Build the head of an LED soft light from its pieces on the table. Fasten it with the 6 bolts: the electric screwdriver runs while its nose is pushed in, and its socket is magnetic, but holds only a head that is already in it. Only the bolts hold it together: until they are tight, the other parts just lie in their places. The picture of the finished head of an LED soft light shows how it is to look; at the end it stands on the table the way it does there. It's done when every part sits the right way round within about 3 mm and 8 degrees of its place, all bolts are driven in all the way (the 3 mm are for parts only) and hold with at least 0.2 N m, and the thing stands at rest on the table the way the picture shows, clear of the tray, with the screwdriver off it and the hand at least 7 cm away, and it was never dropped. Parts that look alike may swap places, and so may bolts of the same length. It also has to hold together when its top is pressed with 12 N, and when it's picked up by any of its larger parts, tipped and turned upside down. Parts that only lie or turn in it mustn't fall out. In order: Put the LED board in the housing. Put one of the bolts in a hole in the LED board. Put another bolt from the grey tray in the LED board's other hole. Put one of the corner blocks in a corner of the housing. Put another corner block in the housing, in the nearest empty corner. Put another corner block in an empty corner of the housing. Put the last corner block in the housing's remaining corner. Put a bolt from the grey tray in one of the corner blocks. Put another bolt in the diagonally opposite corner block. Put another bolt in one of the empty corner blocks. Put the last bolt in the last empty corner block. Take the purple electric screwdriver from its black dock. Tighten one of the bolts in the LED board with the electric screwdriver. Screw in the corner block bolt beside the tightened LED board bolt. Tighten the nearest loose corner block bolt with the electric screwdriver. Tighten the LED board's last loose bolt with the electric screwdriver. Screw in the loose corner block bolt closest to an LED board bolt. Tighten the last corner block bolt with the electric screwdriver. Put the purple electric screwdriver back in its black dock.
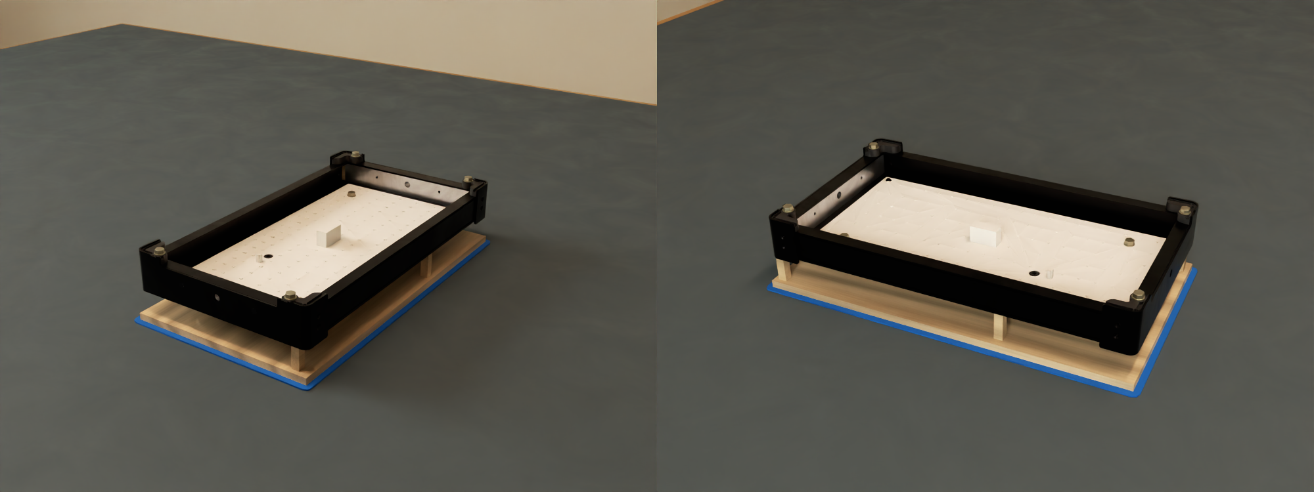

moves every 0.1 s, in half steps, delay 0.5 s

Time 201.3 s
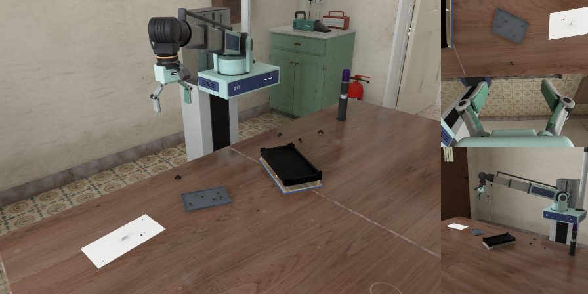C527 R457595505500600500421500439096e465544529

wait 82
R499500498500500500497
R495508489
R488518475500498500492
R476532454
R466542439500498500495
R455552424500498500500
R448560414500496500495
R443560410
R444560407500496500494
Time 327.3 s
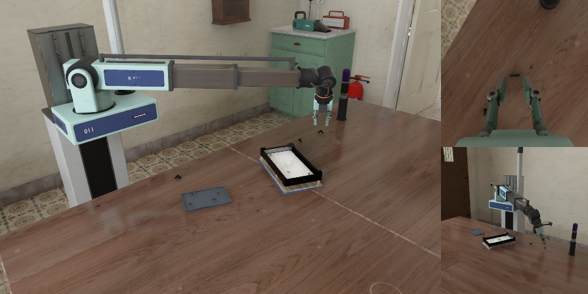C527 R599654598510593536596500473033e568599577

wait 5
R501502502497500499488
R503506512484500503500
R506512526467498509475
R507514539449498514500
R507514543443498516493
R506518530454498511500
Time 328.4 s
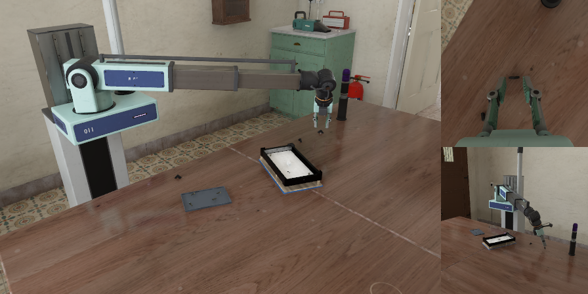C527 R599655598510593536596500473033e568600577

R503522512472500507500
R499520494
R497510488
R497504488
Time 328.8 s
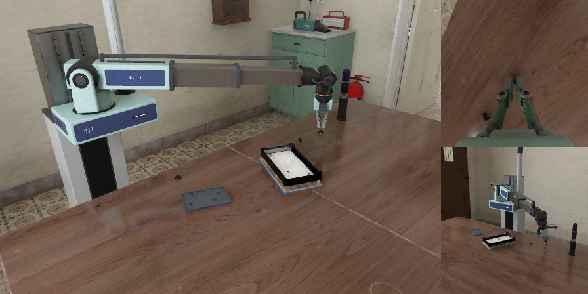C527 R600657603503599513597500474000e573598593

R495502489500500500514
R497502488500500500513
R497500488500500500536
hold
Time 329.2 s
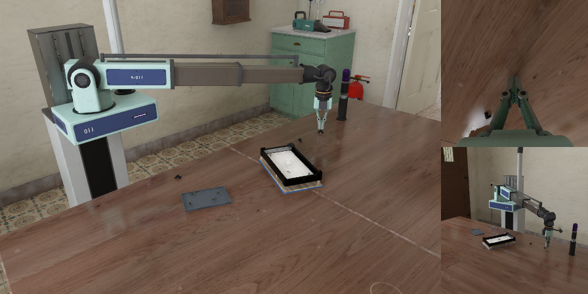C527 R600660604500600500597500474000e575601600

R500500496
hold
hold
hold
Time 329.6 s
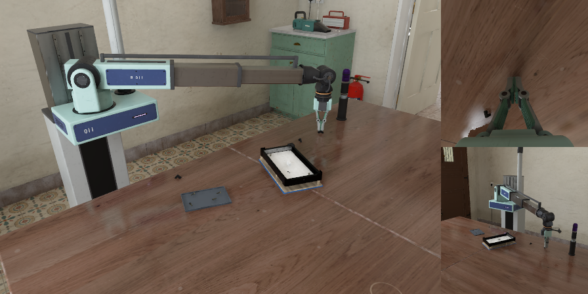C527 R600660602500600500597500474014e574601598

hold
hold
hold
hold
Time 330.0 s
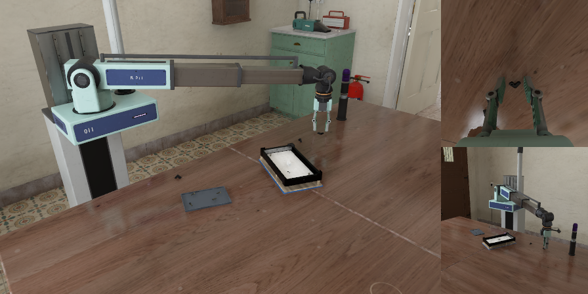C527 R600660601500600500597500474036e574601598

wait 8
R500500500500498500503
R499504498500496500503
R500508496500492500503
R499512494500492500494
R497512495500492500500
R496512495
R496508497
R499506498
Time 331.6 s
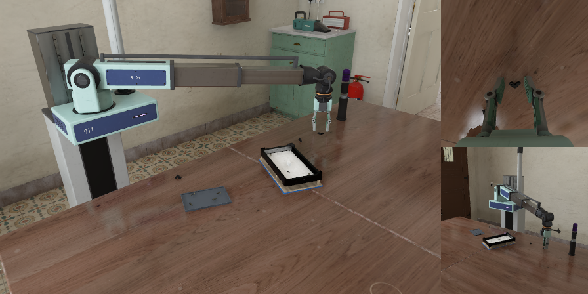C527 R600661601500600500597500476039e574601598

R500506500
hold
R498506501
R500500500
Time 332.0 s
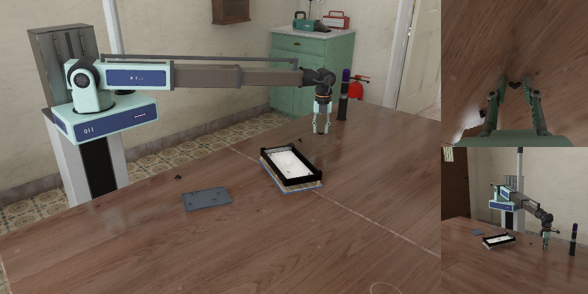C527 R599663600500600500598500479034e574603597

hold
hold
hold
hold
